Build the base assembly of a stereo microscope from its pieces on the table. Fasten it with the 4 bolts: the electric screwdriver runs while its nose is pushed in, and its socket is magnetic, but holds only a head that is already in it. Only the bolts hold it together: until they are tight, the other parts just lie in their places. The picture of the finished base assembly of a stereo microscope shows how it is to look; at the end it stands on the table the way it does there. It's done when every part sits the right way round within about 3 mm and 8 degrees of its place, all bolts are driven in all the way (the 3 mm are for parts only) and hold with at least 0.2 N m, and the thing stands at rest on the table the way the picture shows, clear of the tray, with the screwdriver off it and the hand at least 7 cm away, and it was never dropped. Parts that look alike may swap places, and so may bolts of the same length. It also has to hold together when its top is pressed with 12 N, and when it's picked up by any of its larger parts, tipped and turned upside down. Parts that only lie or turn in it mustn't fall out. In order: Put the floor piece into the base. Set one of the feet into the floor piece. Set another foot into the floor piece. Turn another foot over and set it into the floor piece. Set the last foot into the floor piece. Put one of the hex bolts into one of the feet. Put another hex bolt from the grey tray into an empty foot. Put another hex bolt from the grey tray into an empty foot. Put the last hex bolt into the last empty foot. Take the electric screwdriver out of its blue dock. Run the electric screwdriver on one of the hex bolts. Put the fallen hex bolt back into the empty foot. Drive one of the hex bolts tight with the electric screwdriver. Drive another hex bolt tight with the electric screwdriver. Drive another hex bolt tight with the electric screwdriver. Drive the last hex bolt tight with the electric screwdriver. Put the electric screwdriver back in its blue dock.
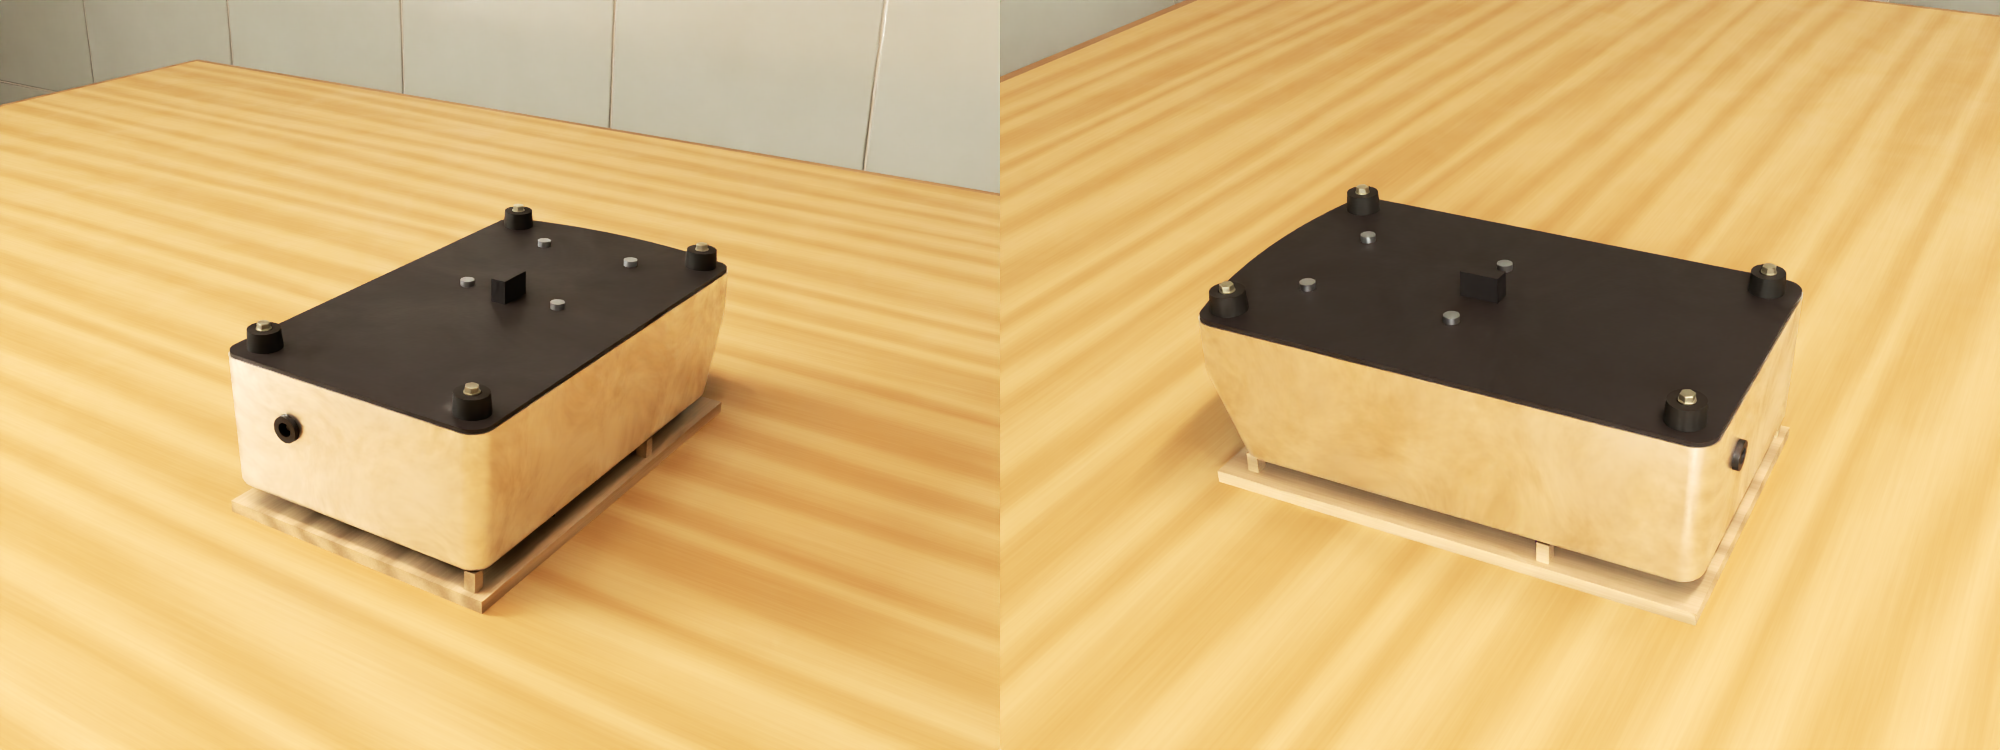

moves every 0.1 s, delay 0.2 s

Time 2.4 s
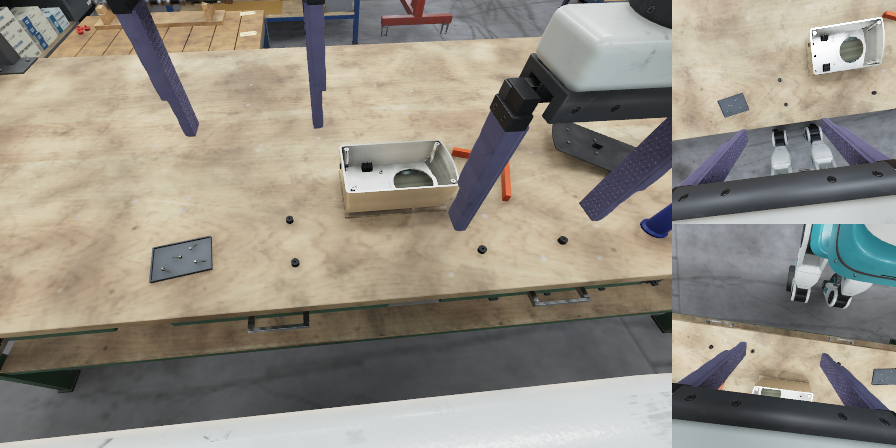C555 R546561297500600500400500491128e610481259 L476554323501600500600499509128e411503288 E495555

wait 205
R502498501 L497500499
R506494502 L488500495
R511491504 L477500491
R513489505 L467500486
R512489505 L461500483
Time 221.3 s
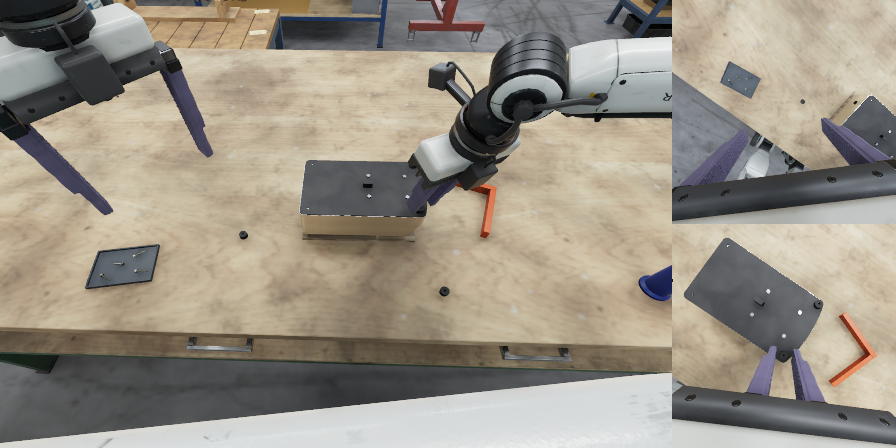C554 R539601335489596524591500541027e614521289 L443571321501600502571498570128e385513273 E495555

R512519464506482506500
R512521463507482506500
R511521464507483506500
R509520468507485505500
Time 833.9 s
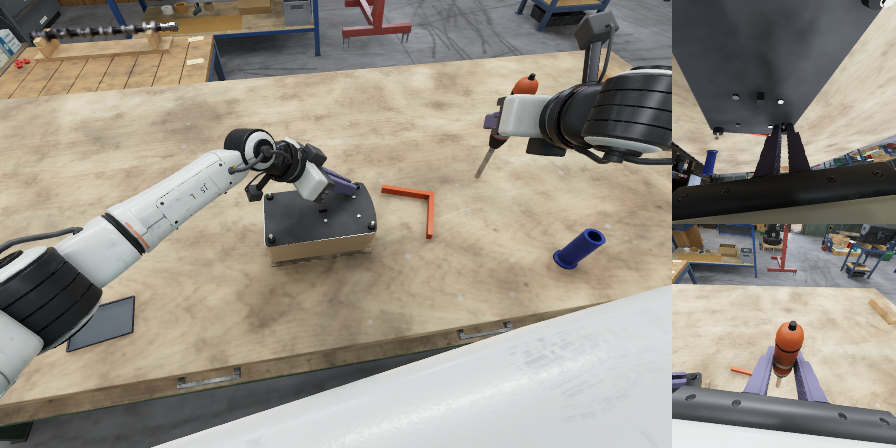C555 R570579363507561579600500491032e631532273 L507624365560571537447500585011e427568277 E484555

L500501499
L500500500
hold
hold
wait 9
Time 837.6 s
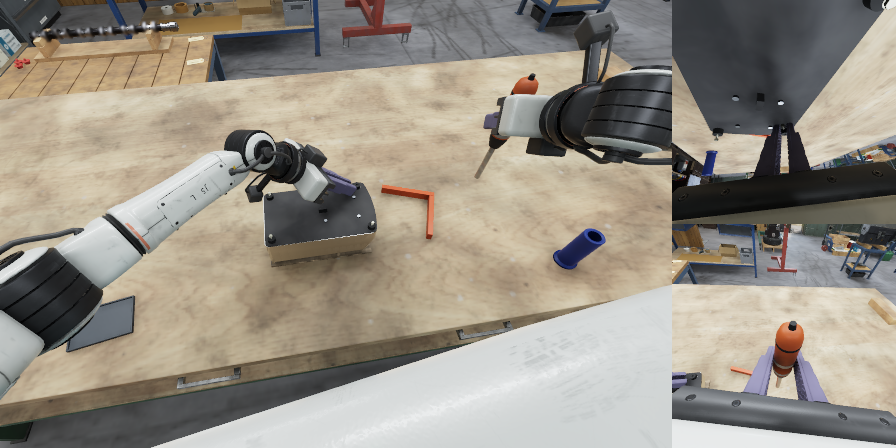C555 R570579363507561579600500491032e631532273 L507624365559571537447500585011e427568277 E484555

hold
L500500499
hold
hold
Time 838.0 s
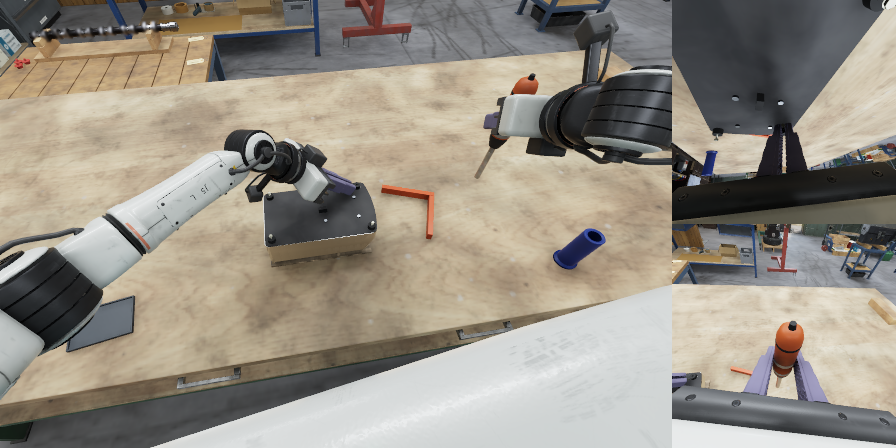C555 R570579363507561579600500491032e631532273 L507624365559571537447500585006e427568277 E484555

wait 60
L500497500
L500488500501501501500
L500481500504504503500
L500480500511512508500
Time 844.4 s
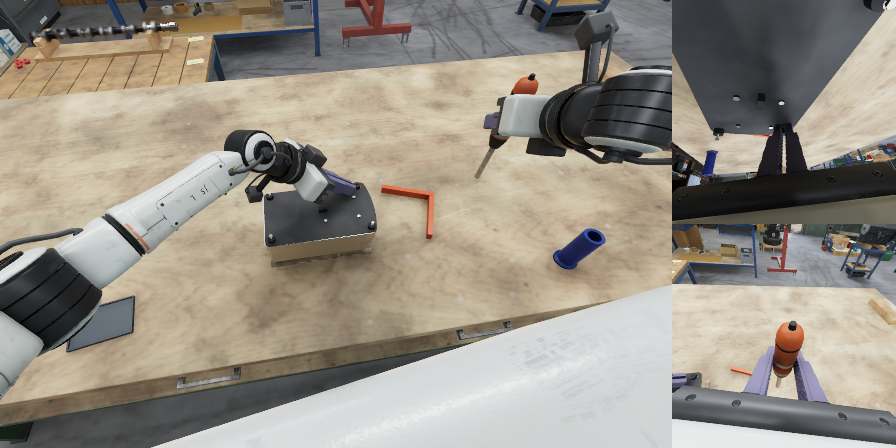C555 R570579363507561579600500491032e631532273 L507624364559571537447500585006e426568277 E484555

L501483501517520513500
L501488501520523515500
L502492500520523515500
L501495500520523515500
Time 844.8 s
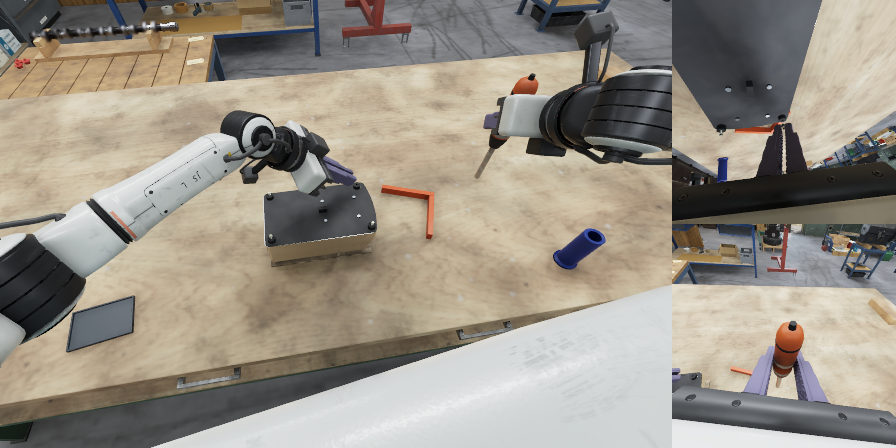C555 R570579363507561579600500491032e631532273 L507616365557572538463481591006e424563279 E484555

L502495501519523515500
L501497501519523516500
L502497500519523517500
L501498500519524517500
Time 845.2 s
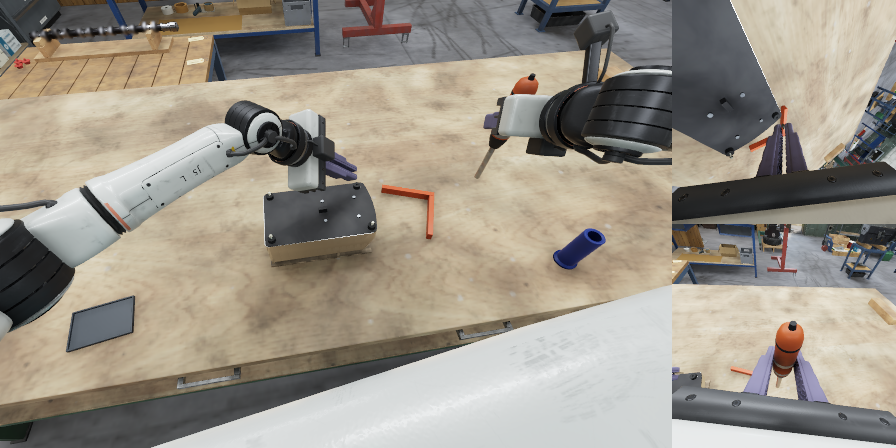C555 R570579363507561579600500491032e631532273 L508613365554573541504449586006e423560280 E484555

L501498501518524517500
L501499501517524517500
L502499500517524517500
L502499500517524517500
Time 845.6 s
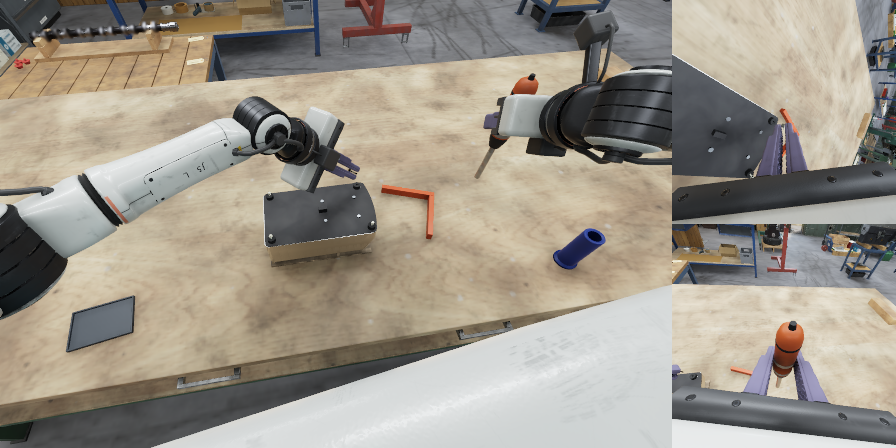C555 R570579363507561579600500491032e631532273 L508612365550575544547434559006e424556282 E484555

L501499500517524518500
L501499501517524518500
L502501500516524518500
L502501500516524518500
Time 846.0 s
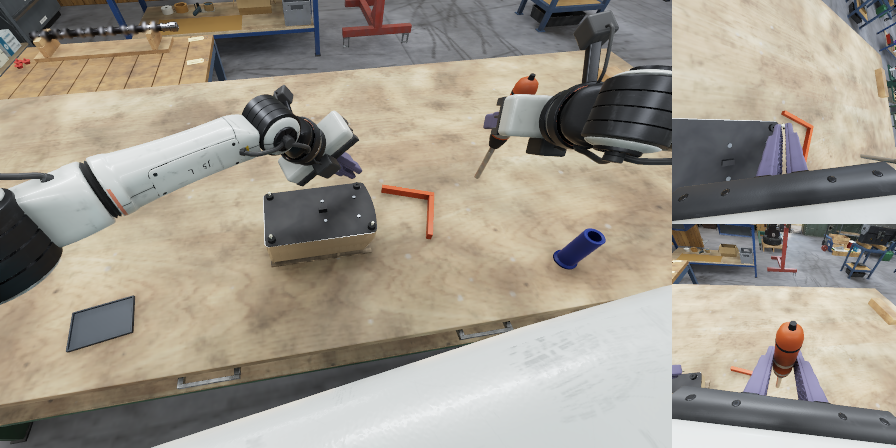C555 R570579363507561579600500491032e631532273 L509612365546576546579441519006e424552283 E484555

L501501500515524519500
L500502501515524519500
L501505501514523518500
L501508500513521516500
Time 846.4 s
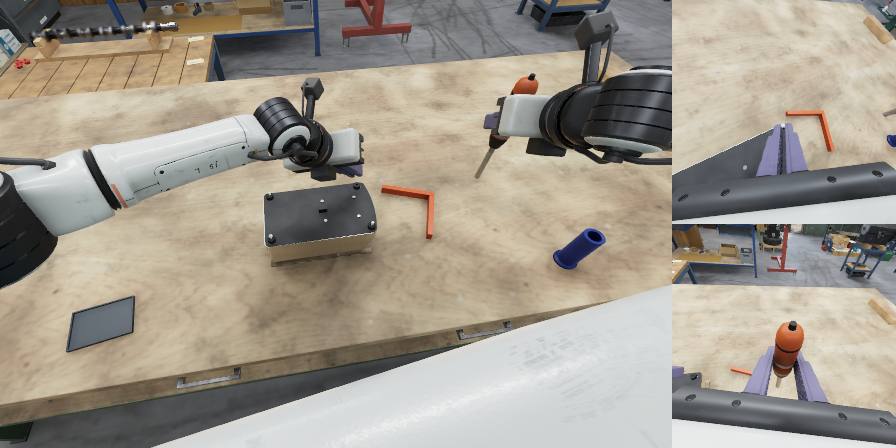C555 R570579363507561579600500491032e631532273 L510613366542577549591466475006e426548284 E484555

L501511500510516513500
L500511500505509507500
L500509500
L500505499
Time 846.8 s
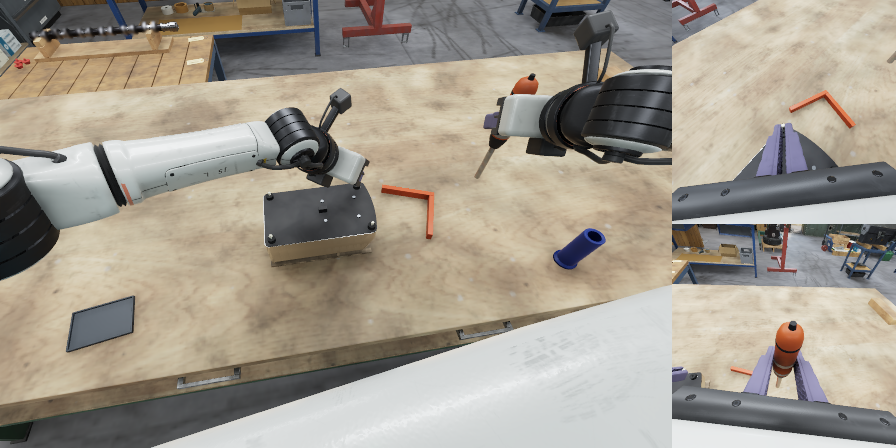C555 R570579363507561579600500491032e631532273 L510616366539577551582496444006e428546285 E484555

L500503499
hold
hold
hold
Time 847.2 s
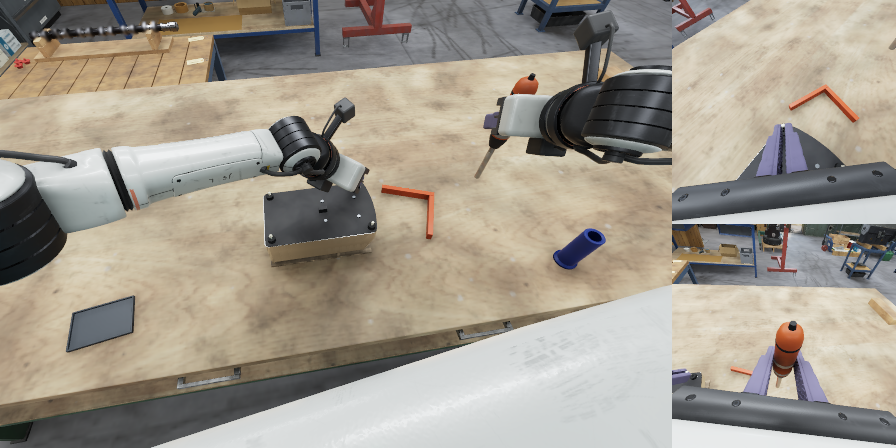C555 R570579363507561579600500491032e631532273 L510619366539577551581498442006e429547285 E484555

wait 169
L500502501
L499503501499500499500
L499504500
L499503501
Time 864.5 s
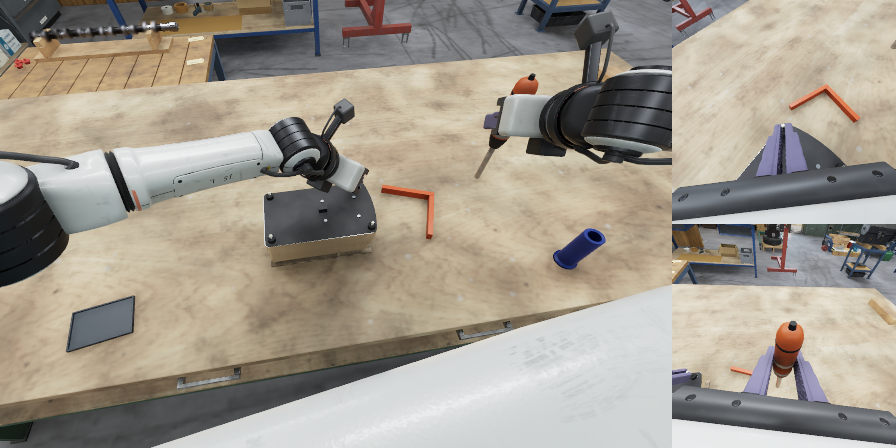C555 R570579363507561579600500491032e631532273 L510619366539577551581498442006e429547285 E484555

L500502500
hold
hold
hold
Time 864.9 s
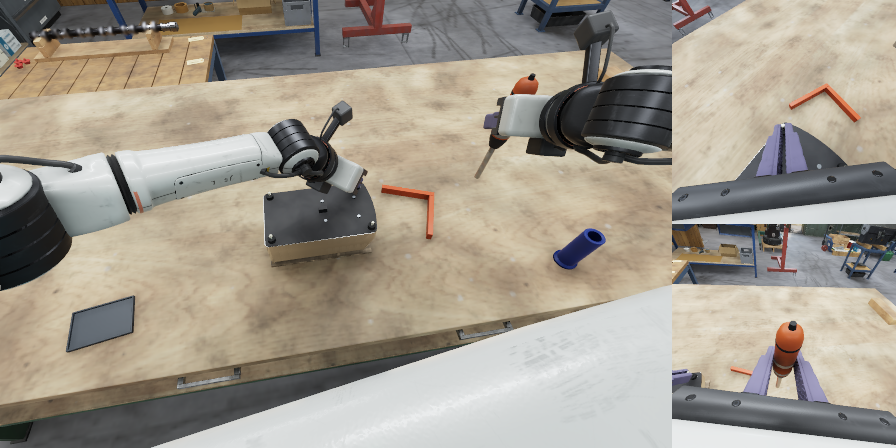C555 R570579363507561579600500491032e631532273 L510620366539577550581497442006e429548285 E484555

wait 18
L499500500
L499501500
L500502500
L500503500
hold
